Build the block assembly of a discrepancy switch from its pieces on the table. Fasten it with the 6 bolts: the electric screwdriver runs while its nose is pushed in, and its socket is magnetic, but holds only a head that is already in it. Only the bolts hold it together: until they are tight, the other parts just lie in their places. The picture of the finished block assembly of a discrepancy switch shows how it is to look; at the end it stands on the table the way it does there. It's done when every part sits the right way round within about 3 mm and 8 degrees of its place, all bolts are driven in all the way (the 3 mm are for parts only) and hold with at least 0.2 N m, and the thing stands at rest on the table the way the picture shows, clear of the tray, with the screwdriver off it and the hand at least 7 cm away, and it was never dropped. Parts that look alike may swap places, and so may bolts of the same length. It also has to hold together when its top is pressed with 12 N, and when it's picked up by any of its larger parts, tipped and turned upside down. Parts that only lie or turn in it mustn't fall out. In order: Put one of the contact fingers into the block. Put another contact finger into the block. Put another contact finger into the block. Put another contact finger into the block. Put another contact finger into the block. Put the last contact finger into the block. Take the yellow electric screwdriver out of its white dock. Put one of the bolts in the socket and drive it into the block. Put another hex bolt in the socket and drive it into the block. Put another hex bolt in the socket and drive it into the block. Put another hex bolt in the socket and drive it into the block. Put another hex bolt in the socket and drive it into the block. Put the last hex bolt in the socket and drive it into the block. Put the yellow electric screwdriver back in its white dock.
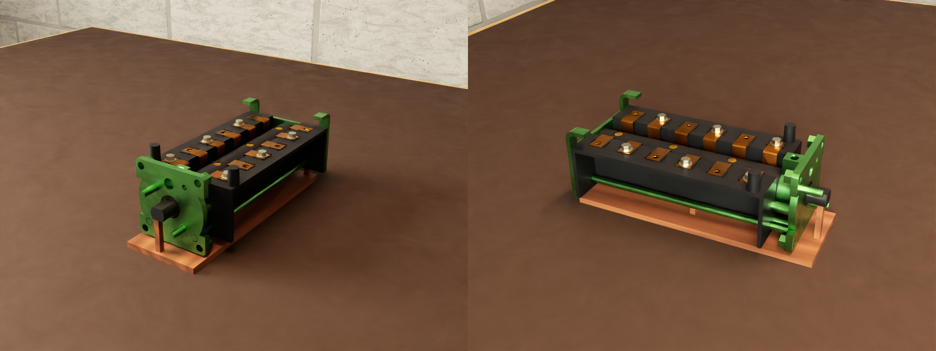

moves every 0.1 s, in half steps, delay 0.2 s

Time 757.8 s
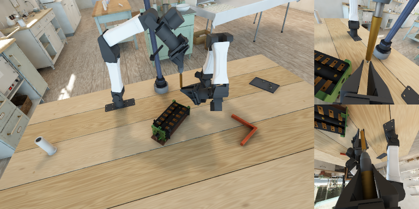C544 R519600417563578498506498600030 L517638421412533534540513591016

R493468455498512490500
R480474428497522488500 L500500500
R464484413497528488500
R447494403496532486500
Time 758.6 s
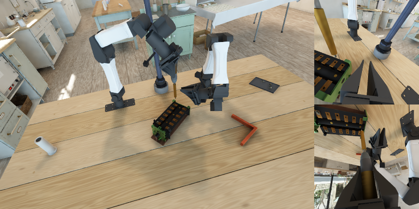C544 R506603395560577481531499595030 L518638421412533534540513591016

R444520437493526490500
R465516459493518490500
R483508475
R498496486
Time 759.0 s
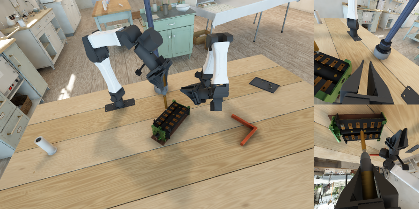C544 R494610384556577471546500589030 L518638421412533534540513591016

R506488489
hold
hold
hold
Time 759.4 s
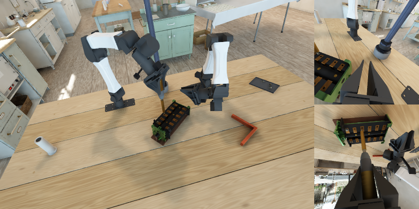C544 R493612383556577470547500588030 L518638421412533534540513591016

hold
hold
hold
hold
hold
hold
hold
hold
hold
hold
hold
R512476493
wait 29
R512478493
R515482495494498492500
R515488495497498493500
R518490496498498494500
R518490496
R518488496
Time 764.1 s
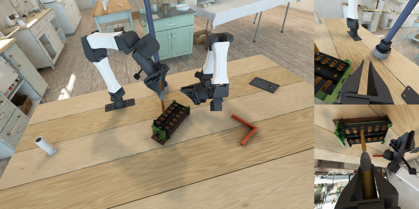C544 R493613384556578471547500588030 L518638421412533534540513591016

hold
hold
R515482494494498492500
hold
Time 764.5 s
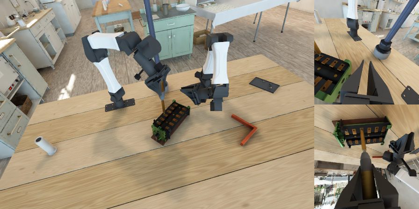C544 R494614384555579472546500589030 L518638421412533534540513591016

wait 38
R515486494
R517488493497500493500
R517492493498500494500
R517492493
R516490491
R518488492495498493500
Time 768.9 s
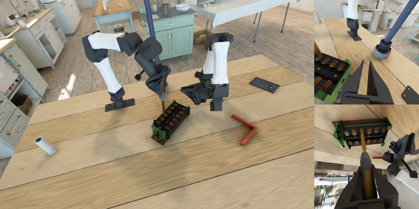C544 R494615384554580472547499589030 L518638421412533534540513591016

R518490492496498495500
R515494489498500496500
R514492492498500496500
R509496496
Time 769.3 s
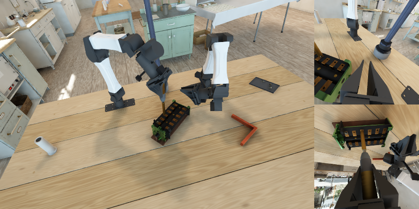C544 R494617383553581473546499589030 L517638421412533534540513591016

R507498495498500496500
hold
hold
hold
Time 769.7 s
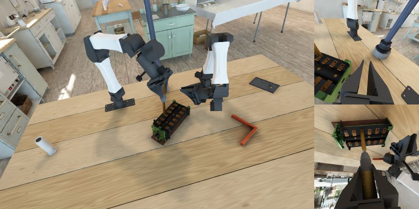C544 R495617383553581473546499589030 L518638421412533534540513591016

hold
hold
hold
hold
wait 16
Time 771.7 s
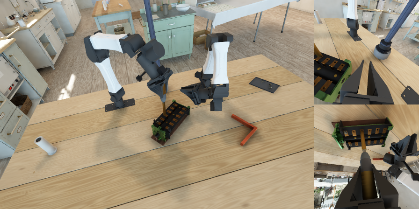C544 R495617383553581473546499589030 L518638421412533534540513591016

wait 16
R506496498
hold
hold
R503496501498502496500
R501498502497502497500
R496502502497502499500
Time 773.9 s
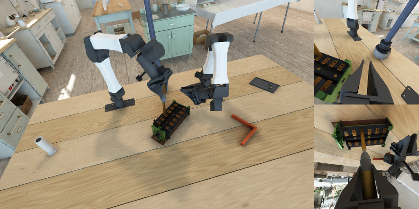C544 R495617383553581473546500589030 L518638421412533534540513591016

R493510505502502504500
R492518506503502507500
R488524507507502510500
R484530509507500512500
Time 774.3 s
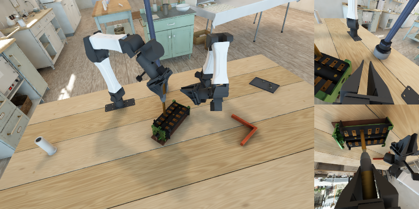C544 R495617383553580472547500588030 L518638421412533534540513591016

R482538510509500516500
R480544513510500518500
R476550515511502521500
R470554515512502523500
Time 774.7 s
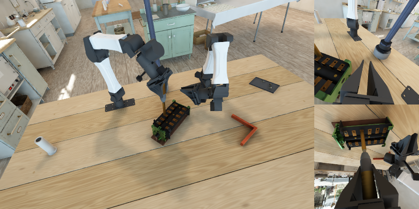C544 R495617383552580472547500588030 L518638421412533534540513591016

R466558517513500525500
R465562520515500529500
R462564523517500530500
R459566522
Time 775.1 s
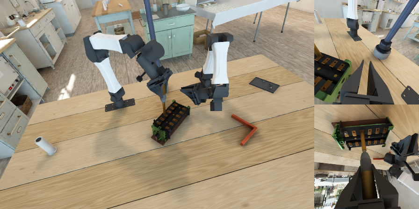C544 R494618383552581472548500588030 L518638421412533534540513591016

R458570525518500531500
R454572524519500533500
R451574528
R451576532521500534500
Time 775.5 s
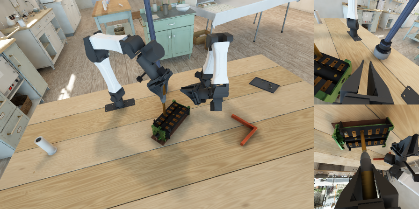C544 R494619383552581472548500588030 L518638421412533534540513591016

R449576533522500536500
R447578529
hold
R449578533
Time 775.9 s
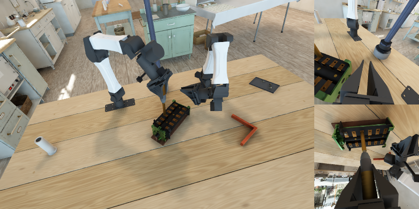C544 R494619383552581472547500588030 L518638421412533534540513591016

hold
hold
hold
hold
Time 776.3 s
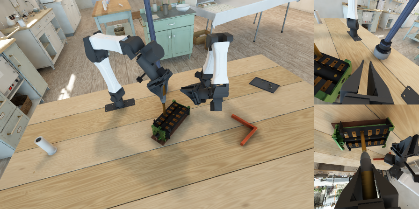C544 R494619383552580472547500588030 L518638421412533534540513591016

hold
hold
hold
hold
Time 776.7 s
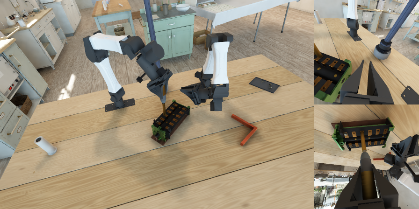C544 R494619383552580472547500588030 L518638421412533534540513591016

hold
hold
hold
hold
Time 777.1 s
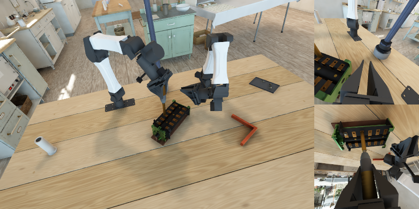C544 R494619383552581472546501589030 L518638421412533534540513591016

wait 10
R450574531
R462556523518504527500
R474536516512504517500
R487518510508502509500
R494504502504502505500
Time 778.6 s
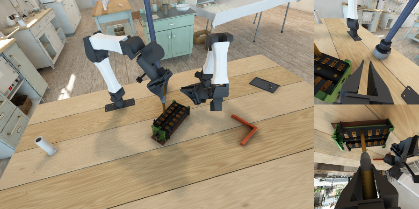C544 R494619384553580472547500588030 L518638421412533534540513591016

R504494500502500499500
R508486494498500494500
R515476494496500491500
R520468491493500488500
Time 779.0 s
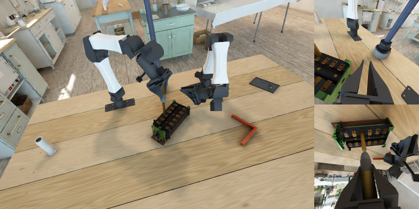C544 R494618383553580471547500588030 L518638421412533534540513591016

R526458489490500482500
R529448485489500479500
R531438482485500476500
R534430479484500472500
R534430479
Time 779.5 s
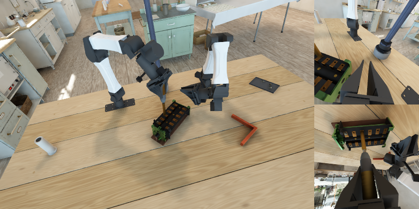C544 R495618384554579472547500588030 L518638421412533534540513591016

R535434480485500476500
R521452489491500484500
R509468492497500493500
R504480498500500500500
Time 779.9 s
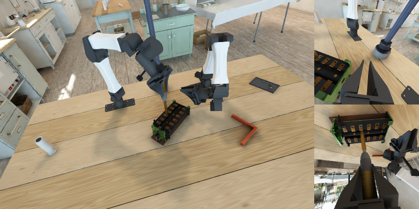C544 R496613382557576469547500588030 L518638421412533534540513591016

R500484500502500504500
R501482497
hold
R509478492
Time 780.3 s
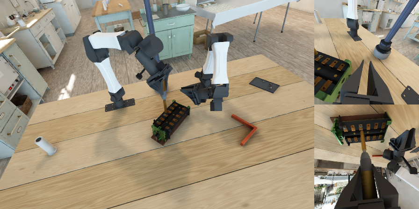C544 R495613383554579472547500588030 L518638421412533534540513591016

hold
hold
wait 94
L502500499500500500505
L504502494
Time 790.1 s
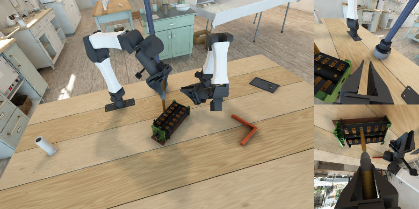C544 R494613383553580472547500588030 L518638421412533534540513591016

L511504484497498497500
L526508465493492494500
L545514448489488490500
L565520430485482485500
